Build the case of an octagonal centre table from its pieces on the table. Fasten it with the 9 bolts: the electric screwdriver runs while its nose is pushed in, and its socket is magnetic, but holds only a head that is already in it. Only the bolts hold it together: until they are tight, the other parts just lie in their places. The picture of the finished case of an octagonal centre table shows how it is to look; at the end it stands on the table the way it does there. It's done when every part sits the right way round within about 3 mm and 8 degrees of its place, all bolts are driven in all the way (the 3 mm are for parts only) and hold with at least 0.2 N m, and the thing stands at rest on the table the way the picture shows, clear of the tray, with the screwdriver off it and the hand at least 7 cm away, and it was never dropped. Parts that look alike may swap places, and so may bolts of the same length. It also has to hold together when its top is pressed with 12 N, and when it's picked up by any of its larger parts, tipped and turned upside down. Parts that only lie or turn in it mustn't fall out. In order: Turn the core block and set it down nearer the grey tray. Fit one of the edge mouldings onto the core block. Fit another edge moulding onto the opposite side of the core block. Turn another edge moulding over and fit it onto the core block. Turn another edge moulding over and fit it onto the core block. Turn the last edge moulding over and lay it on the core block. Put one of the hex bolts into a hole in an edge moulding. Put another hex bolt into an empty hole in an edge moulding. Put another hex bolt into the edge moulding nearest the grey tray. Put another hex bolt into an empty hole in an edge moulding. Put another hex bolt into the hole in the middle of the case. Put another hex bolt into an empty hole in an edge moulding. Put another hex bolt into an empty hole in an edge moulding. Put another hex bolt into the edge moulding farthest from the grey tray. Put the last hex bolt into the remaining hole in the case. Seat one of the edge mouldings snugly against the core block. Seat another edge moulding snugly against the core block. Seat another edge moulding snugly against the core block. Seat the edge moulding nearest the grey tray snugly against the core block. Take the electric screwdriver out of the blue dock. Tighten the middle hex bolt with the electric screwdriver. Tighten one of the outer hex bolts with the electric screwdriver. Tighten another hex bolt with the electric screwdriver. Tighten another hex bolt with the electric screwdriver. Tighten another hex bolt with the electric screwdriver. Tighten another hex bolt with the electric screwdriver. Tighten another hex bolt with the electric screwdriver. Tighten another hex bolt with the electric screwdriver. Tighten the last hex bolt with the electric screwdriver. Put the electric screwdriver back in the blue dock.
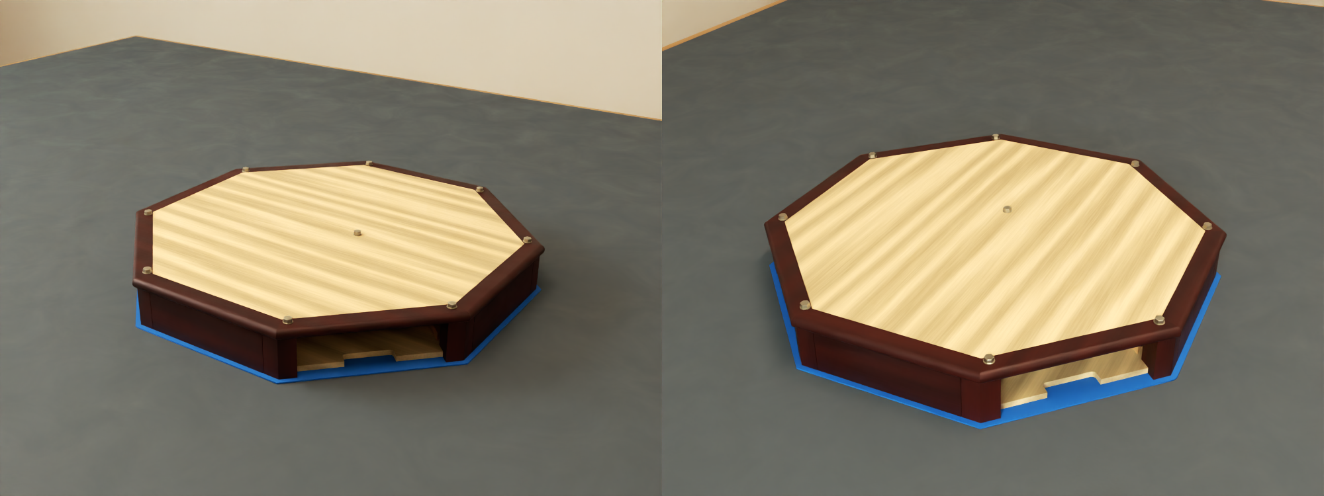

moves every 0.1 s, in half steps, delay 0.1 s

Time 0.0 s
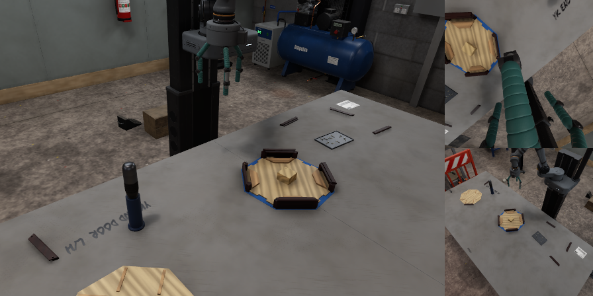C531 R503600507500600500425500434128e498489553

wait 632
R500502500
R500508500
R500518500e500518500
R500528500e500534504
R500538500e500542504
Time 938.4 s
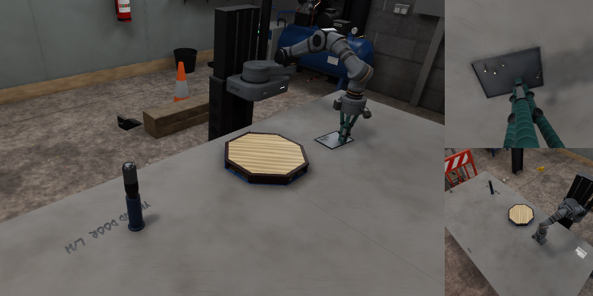C531 R636676561499600500542500591007e613585612

hold
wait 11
R504500498
R504498498
hold
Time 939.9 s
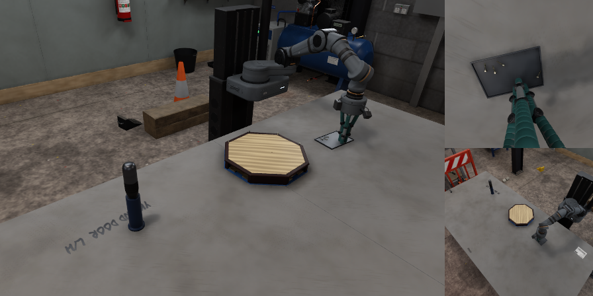C531 R636676561499600501542500591008e613585612

R502496496
R502496496
R504496496
R504496496
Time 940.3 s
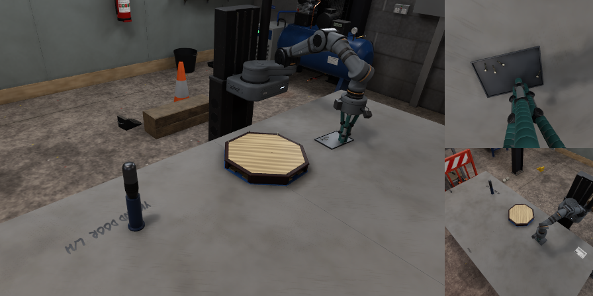C531 R636675561499600501542500591008e613585612

R504494496
hold
R504496494
R504496494
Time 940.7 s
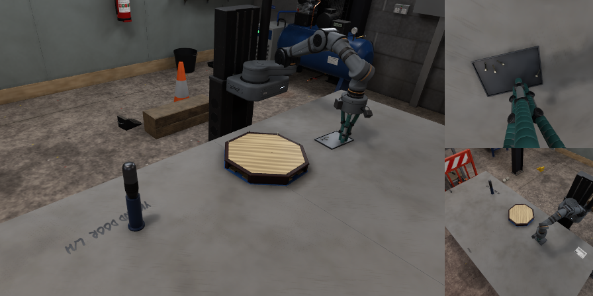C531 R637675561499600501542500591008e613584612

hold
R502498498
hold
R502498498
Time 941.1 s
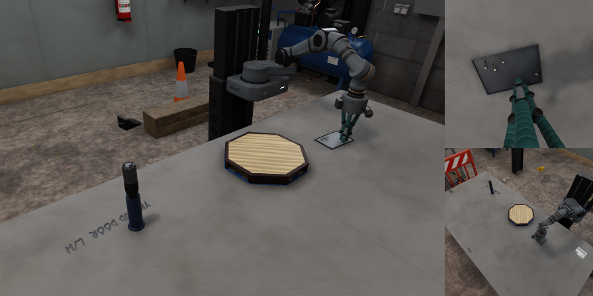C531 R637674560499600500542500591007e613584612

hold
R502500498
hold
hold
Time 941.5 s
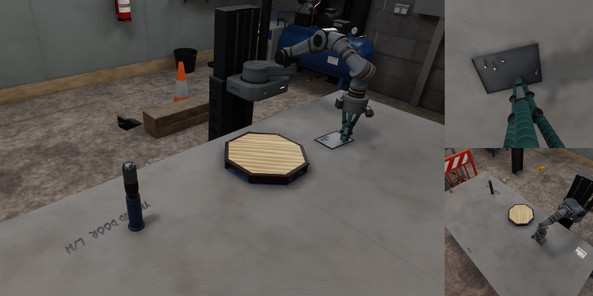C531 R637674560499600500542500591007e613584611

R500502500500500500503
R500502500500500500503
R500500500500500500503
R500500500500500500496
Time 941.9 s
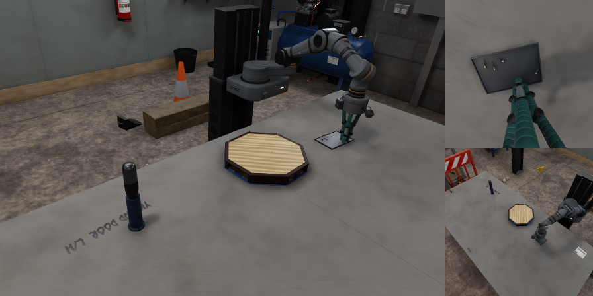C531 R637674560499600500542500591011e613584611

hold
hold
R500500500
R500498500
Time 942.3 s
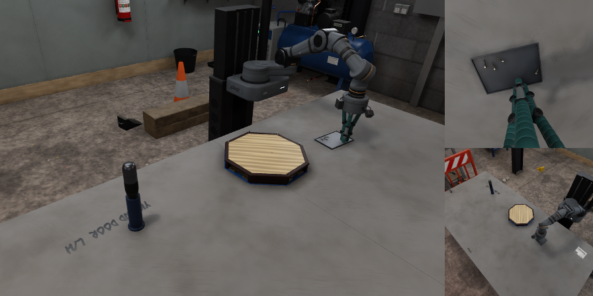C531 R637674560499600500542500591006e613584611

R500496500
R500492500
R498488500
R498488500
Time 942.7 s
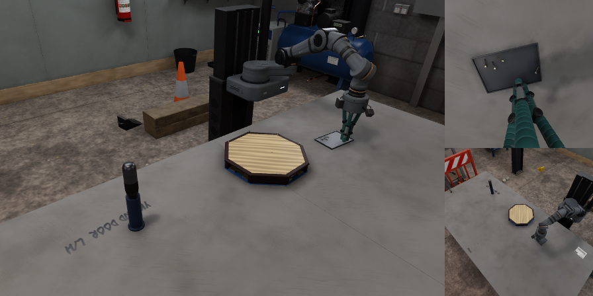C531 R637673560499600500542500591006e613584611

R500490500
hold
R500498500
hold
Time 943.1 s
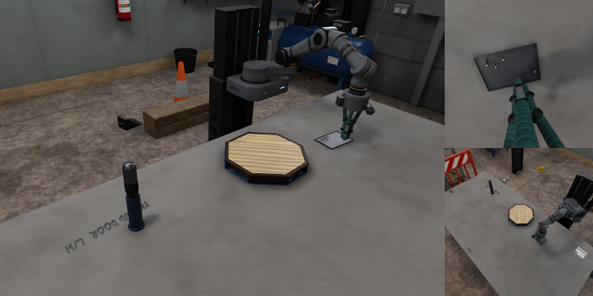C531 R637671560499600500542500591006e613583612

R500500500
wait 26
R500494500
R496476498
R492460497
R486454495
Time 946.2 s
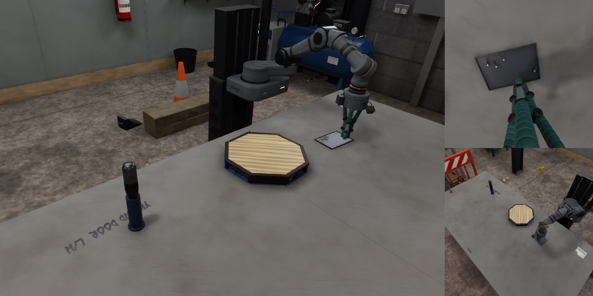C531 R637669560499600500542500591006e613582612

R475456490
R459464483e475488494
R442474476
R424486471
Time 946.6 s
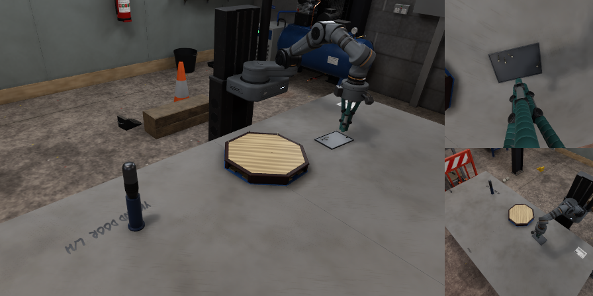C531 R631659557499600500542501591006e609577612

R411494466
R407500465
R407500463
R407500463
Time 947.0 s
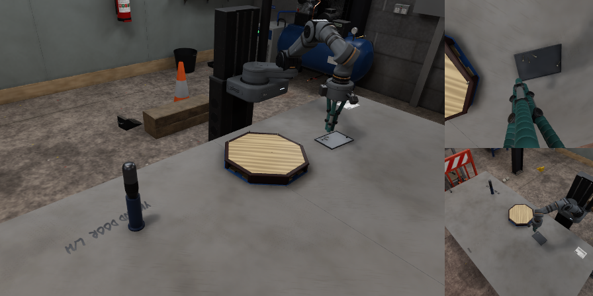C531 R613658550500600500542500591006e600575607

R407500465
R409500465
R409500465
R409500463
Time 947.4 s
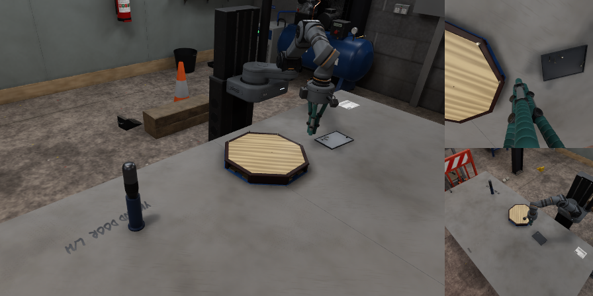C531 R593657543500600500542500591006e590575601

R409502463
R411502462e453516463
R419504468
R440512476
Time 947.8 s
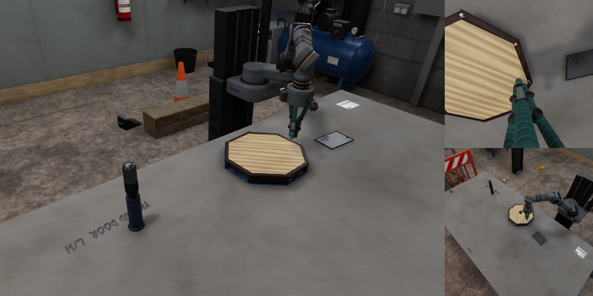C531 R573658534500600501542499591006e579577593

R465520485
R485526491
R494524496
R498514500
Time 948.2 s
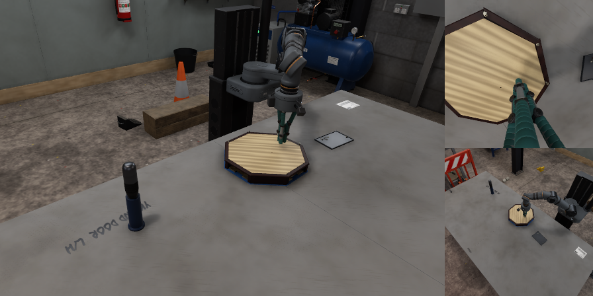C531 R564662531500600501542499591006e574580588

hold
R500500500
R500500500
hold
